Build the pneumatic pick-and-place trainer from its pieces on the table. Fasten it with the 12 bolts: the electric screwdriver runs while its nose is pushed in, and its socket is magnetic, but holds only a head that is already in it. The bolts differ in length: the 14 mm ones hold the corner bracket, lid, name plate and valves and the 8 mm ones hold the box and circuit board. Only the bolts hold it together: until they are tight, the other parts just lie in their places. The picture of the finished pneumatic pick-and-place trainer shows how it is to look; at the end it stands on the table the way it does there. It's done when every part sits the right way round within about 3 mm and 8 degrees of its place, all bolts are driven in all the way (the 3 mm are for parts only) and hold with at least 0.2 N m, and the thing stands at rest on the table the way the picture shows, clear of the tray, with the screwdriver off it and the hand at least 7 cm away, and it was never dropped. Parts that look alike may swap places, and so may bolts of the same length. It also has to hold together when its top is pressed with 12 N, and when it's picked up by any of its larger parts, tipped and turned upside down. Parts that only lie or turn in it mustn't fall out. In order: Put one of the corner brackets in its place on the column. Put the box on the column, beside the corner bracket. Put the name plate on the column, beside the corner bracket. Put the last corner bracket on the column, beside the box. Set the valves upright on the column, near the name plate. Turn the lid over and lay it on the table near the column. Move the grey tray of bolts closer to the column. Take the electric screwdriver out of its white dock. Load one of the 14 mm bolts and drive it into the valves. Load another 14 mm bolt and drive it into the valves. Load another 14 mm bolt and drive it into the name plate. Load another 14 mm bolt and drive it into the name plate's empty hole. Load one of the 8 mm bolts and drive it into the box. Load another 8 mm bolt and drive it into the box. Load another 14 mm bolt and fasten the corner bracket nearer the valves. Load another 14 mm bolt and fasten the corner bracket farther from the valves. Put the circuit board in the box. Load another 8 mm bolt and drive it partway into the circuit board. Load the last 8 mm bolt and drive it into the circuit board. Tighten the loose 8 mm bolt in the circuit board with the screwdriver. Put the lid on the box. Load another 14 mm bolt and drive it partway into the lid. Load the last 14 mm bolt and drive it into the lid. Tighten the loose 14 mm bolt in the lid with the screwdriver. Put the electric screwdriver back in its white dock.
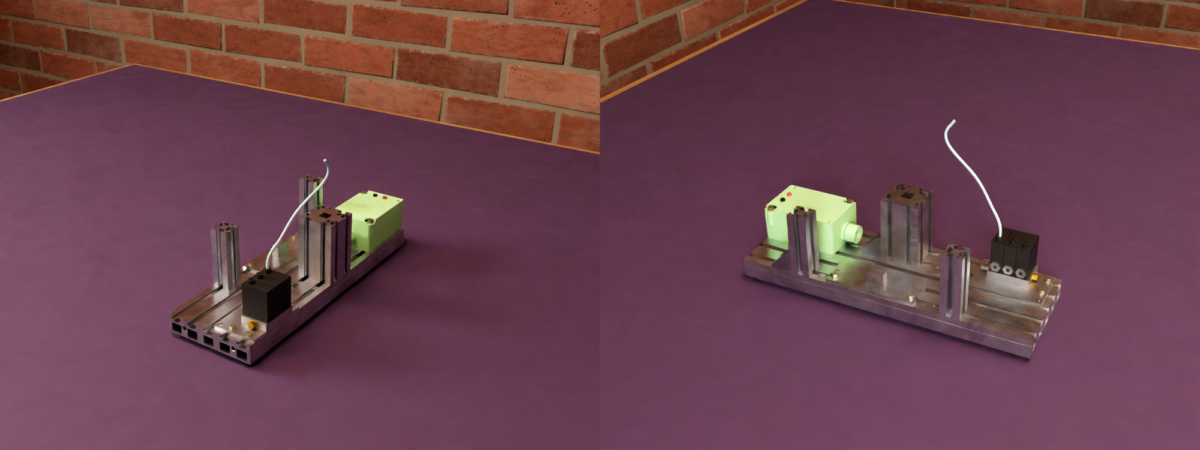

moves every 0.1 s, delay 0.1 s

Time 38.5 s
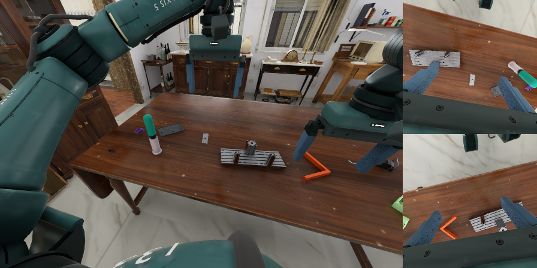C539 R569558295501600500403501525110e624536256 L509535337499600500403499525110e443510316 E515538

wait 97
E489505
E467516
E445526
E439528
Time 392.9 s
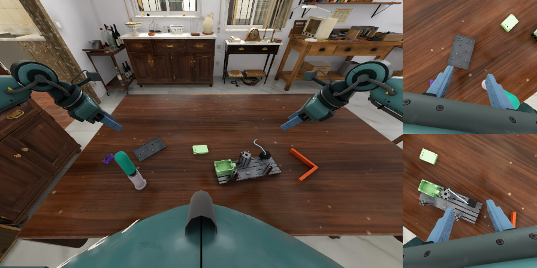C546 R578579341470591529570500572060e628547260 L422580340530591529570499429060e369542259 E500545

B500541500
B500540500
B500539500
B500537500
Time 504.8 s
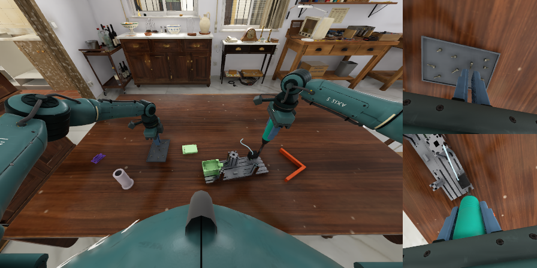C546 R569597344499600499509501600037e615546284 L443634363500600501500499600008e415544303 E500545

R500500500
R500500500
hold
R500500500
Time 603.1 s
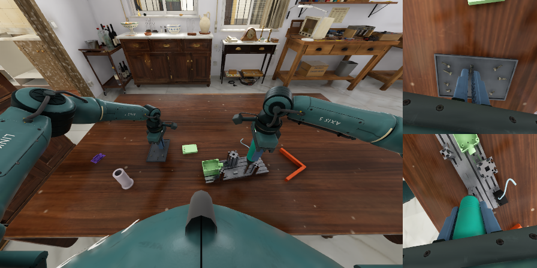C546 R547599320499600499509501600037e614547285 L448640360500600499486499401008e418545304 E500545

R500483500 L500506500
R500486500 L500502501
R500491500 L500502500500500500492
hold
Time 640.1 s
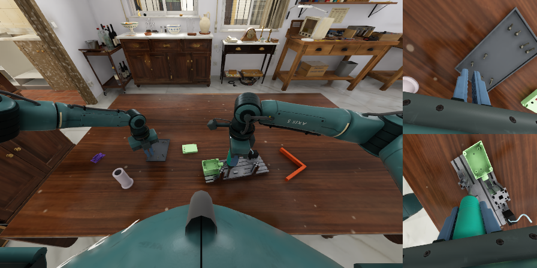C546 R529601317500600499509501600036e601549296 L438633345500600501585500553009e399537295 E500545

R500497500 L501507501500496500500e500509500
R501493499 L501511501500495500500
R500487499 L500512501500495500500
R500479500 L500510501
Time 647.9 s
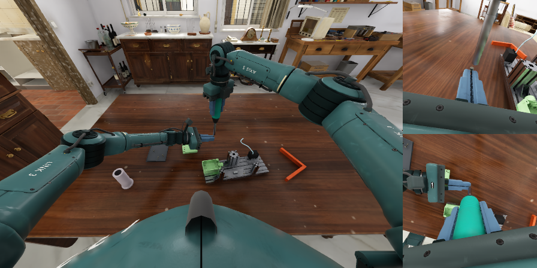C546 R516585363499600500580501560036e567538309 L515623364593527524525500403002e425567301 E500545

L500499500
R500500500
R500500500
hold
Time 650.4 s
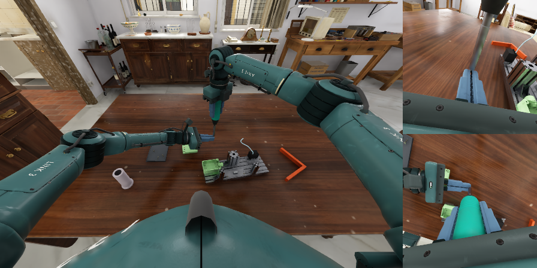C546 R516587364499600500574501567036e567538309 L515623364593527524525500403002e425567301 E500545

R500498500500488500500
R500498500500488500500
R499499500500489500500
R499499499500489500500
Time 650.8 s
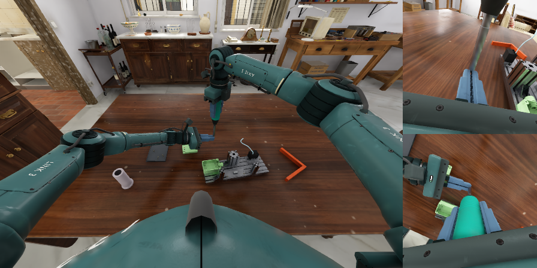C546 R516587364500600500562501578036e567538309 L515623364593527524526500403002e425567301 E500545

R500499499500488500500
R500498500500488501500
R500498500500489501500
R500499500500489500500
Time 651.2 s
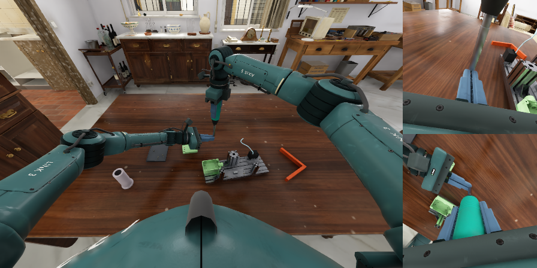C546 R516587364499600499550501587036e567538309 L515623364593527524526500403001e425567301 E500545

R500499500500488500500
R500498500500489500500
R500498499500489500500
R500498499500489500500
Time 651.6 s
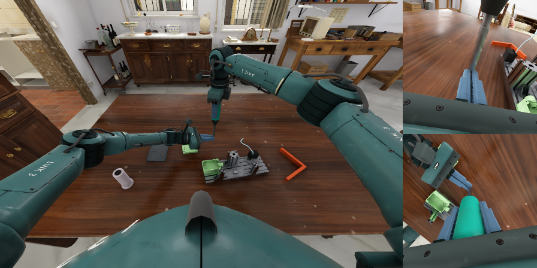C546 R516587364500600499535501594036e567538309 L515623364593527524526500403002e425567301 E500545

R500498500500489501500
R500498500500488501500
R500499500500488500500
R499499500500489500500
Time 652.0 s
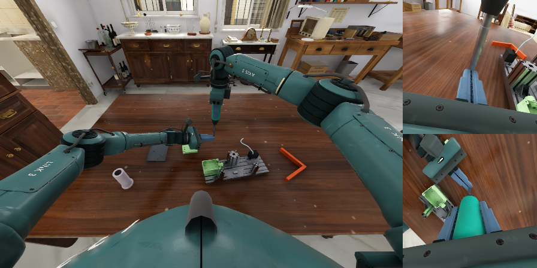C546 R516587364499600499516501599036e567538309 L515623364593527524526500403001e425567301 E500545

R500498500500489500500
R500498500500489500500
R500498499500488500500
R500499499500488500500
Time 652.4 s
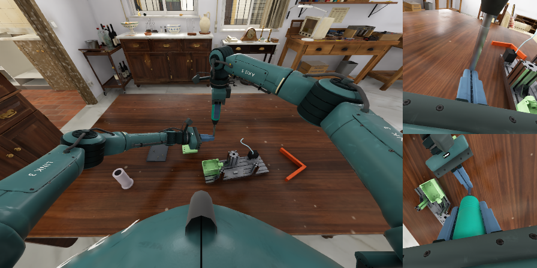C546 R516587364500600499500501600036e567538309 L515623364593527524526500403002e425567301 E500545

R500499499500489500500
R500499500500489500500
R500499500500490500500
R500499500500492500500
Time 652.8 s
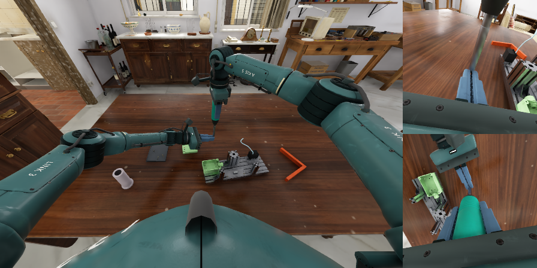C546 R516587364500600500483500599036e567538309 L515623364593527524526500403002e425567301 E500545

hold
R500499499500498500500
hold
hold
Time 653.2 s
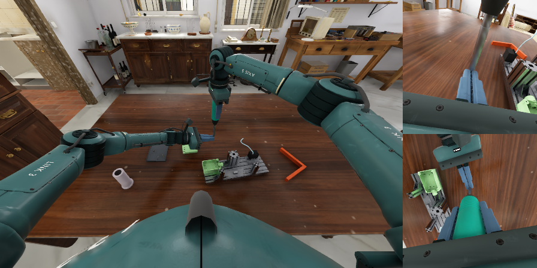C546 R516587364500600500478500597036e568538309 L515623364593527524525500403001e425567301 E500545

R500500500
hold
hold
hold
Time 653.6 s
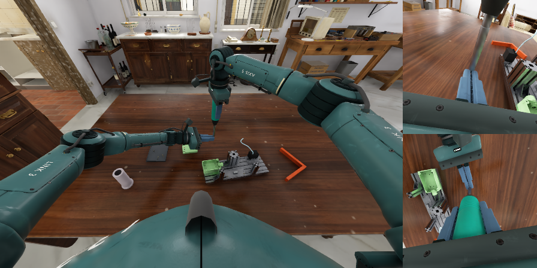C546 R516587364500600500478500597036e568538309 L515623364593527524525500403001e425567301 E500545

hold
hold
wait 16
L500501500500500499514
L500501500500500499513
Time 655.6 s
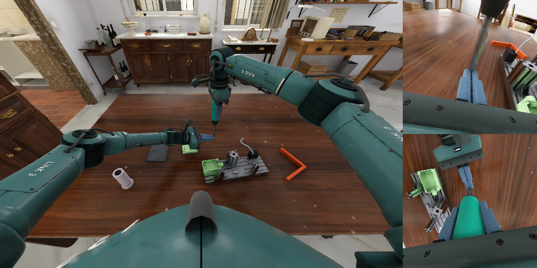C546 R516587364500600500478500597036e568538309 L515623364593527524525500403002e425567301 E500545

L500500499500500500500
L500499500
L499500500
L497499499
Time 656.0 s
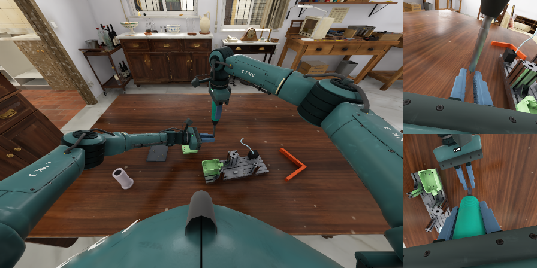C546 R516587364500600499478501597036e568538309 L515623364593527524525499403014e425568301 E500545

L493498498
R499497500 L487496497500499500500
L481496496498497501503
R500496498500501500500 L473497495493493503500
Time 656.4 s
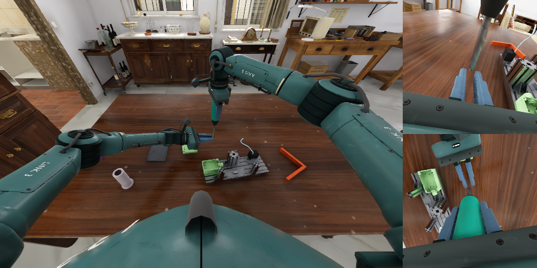C546 R516587364500600499478501597036e567538309 L513623363593527525526499403014e422567300 E500545

R501496494500502500500 L468500496488488505496
R501495486500503500500 L464502497484482508500
R501494478500505500500 L460504498480477510494
R502493469500508500500 L459504498477475511500
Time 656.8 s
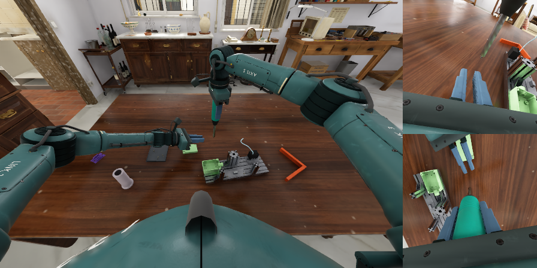C546 R516586361500600500480500598036e570538308 L500623361585538535543487410012e409560297 E500545

R502492462499510500500 L457505497475473511500
R502492459499511500500 L457505496476474512500
R502493460499510500500 L458505496477475511500e512445509
R502495469500508500500e516503495 L467504497482480509503
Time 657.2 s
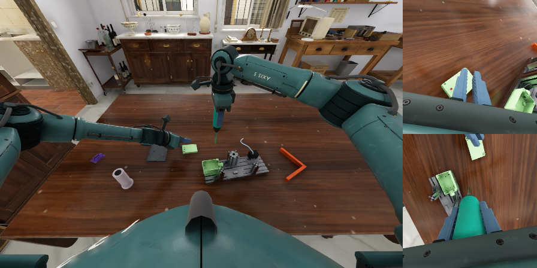C546 R517583346500600500493500600036e580538306 L482624360561564546575471441011e403542298 E500545

R501497477500506500500 L474503497486484508500
R501500480499505500500 L476504498487486507495e519472505
R500498482499504501500 L476499499487485507500e509480501
R500505482500504500500 L470503495484482508500e499492498
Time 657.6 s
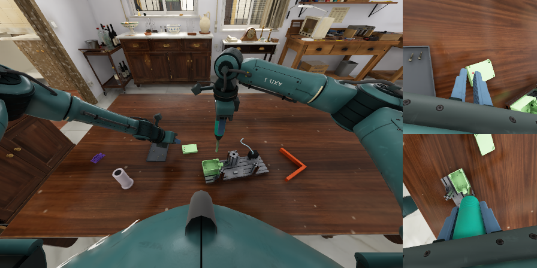C546 R517582334499600500504500600036e586539304 L468625358540582542591470472008e410525300 E500545

R500510485500504500500 L466503493481480509500e490502495
R500516490499503500500 L463504492478477510500e485512494
R501520495 L459503491476474510500e486518495
R500519498e502507499 L461504491478475510500e491520498
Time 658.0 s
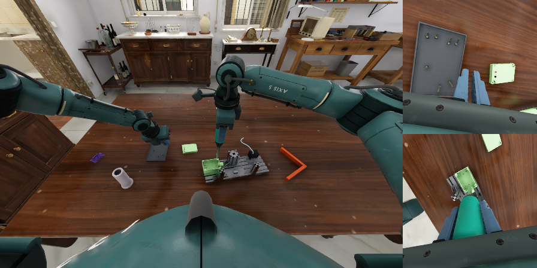C546 R517587329499600499509501600036e588542303 L454626356517595525598480509008e405528298 E500545

R500516499 L466506491481479509500e496521500
R499509501501500500500 L475508494486485507500e500520502
R500506500 L483511496491490505500e501520502
R500501500e500499500 L492511498495495503500
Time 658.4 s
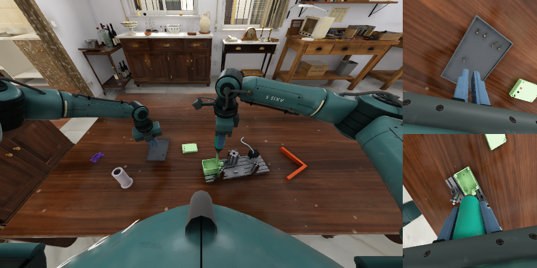C546 R517592329499600499509501600036e588543303 L442627353503600505593496537008e404533298 E500545

L497509499e500513500
Re500497500 L500504501
Le498506499
hold
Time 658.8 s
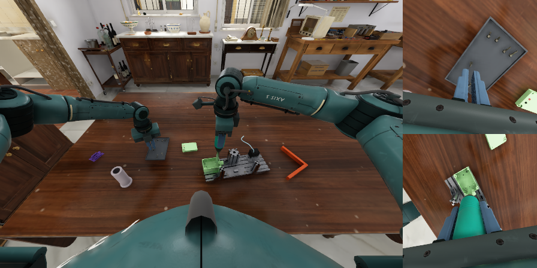C546 R517592329499600499509501600036e588543303 L440631352500600500591500541008e404537298 E500545

hold
hold
hold
hold
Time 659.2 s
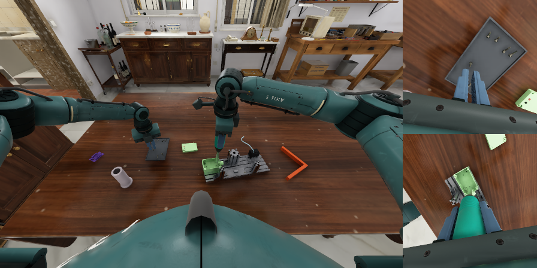C546 R517592329499600500509501600036e588543303 L440630352500600501591500541008e404538298 E500545

hold
hold
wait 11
L500500499500499500500
hold
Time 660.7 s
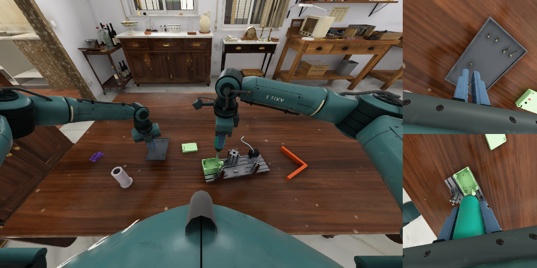C546 R517592329499600500509501600036e588543303 L440630352500600501591500541008e404538298 E500545

hold
hold
hold
hold
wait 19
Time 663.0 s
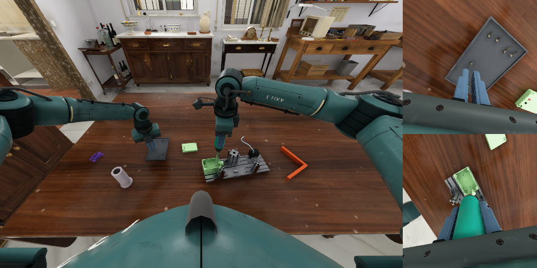C546 R517592329499600500509501600036e588543303 L440630352500600501591500542008e404537298 E500545

hold
hold
hold
hold
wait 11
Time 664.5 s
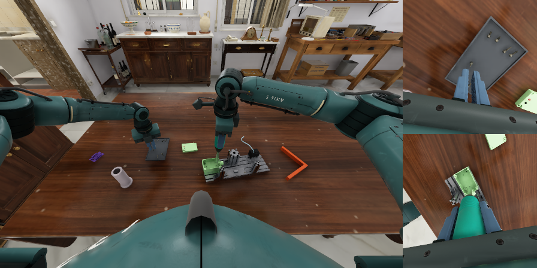C546 R517592329499600500509501600036e588543303 L440630352500600501591500542008e404537298 E500545

hold
hold
hold
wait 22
R500501500
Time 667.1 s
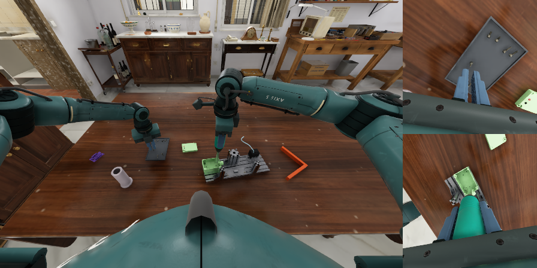C546 R517592329499600500509501600036e588543303 L440630352500600501591500542008e404537298 E500545

R500503500
R500504499
R500504499
R499505500
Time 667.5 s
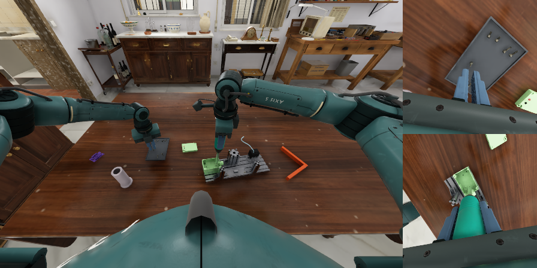C546 R517593329499600500509500600036e588544303 L440630352500600501591500542008e404537298 E500545

R499505500
R500503500
R500502500
R500501500
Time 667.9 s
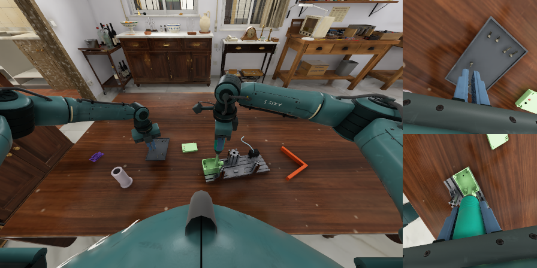C546 R517595329499600500509501600036e588545303 L440630352500600501591500542008e404537298 E500545

R500501500
hold
hold
R500500500
hold
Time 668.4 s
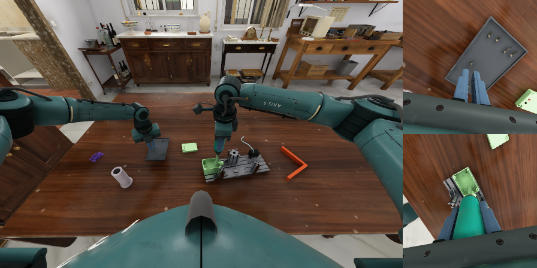C546 R517596329499600500509500600036e588545303 L440630352500600501591500542008e404537298 E500545

R500500500
hold
R500500499
hold
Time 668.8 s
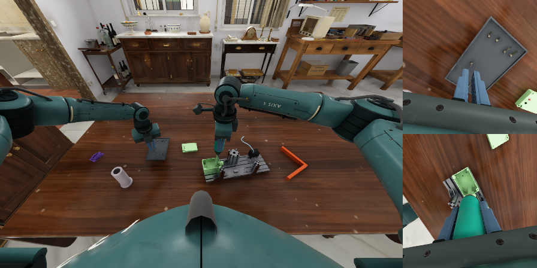C546 R517596329499600500509500600036e588545303 L440630352500600501591500542008e404537298 E500545

R500501500
R500501500
R500501499
R500501499
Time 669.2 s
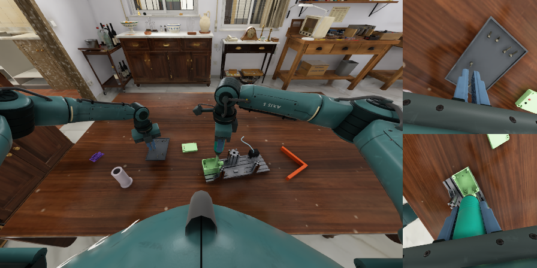C546 R517597329499600500509501600036e588546303 L440630352500600501591500542008e404537298 E500545

R500501500
R500501500
R500499500
hold
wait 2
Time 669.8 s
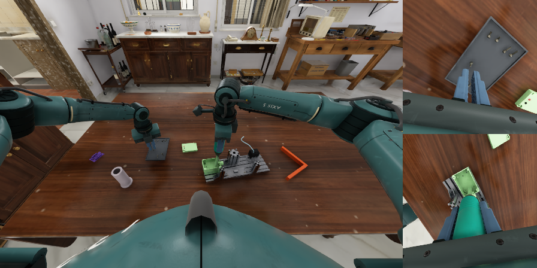C546 R517598329499600500509500600036e588546303 L440630352500600501591500542008e404537298 E500545

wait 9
R500501500
R500504500
R500505500
R500505500
R500505500
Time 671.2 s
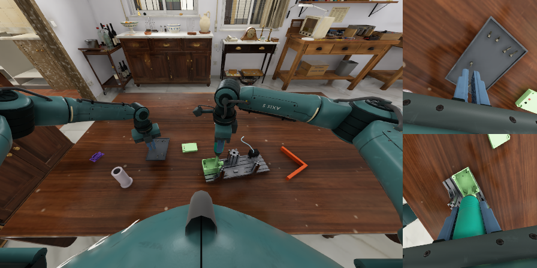C546 R517598329499600500509500600036e588546303 L440630352500600501591500542008e404537299 E500545

R500505499
R500506499
R500506500
hold
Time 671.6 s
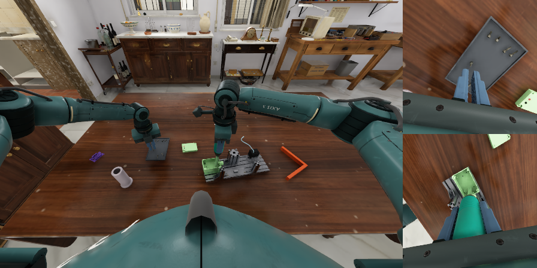C546 R517599329499600500509500600036e588546303 L440630352500600501591500542008e404538299 E500545

hold
R500506500
hold
hold
